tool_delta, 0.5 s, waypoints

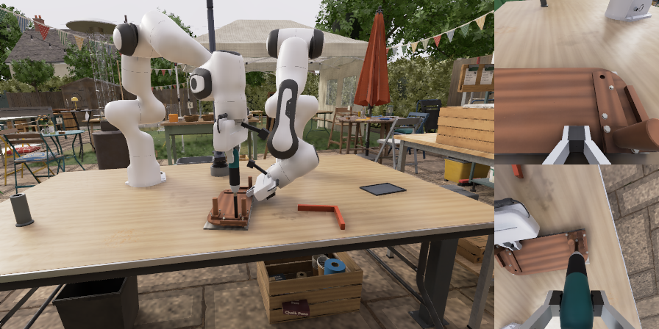R -45 163 729, 1 100 0, -26 0 -96, 31. L 0 346 916, -85 52 8, 10 1 99, 0. Camera 380, -1 25 97, 100 3 0

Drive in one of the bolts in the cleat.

R502500452500499485490 L495502504500499499501
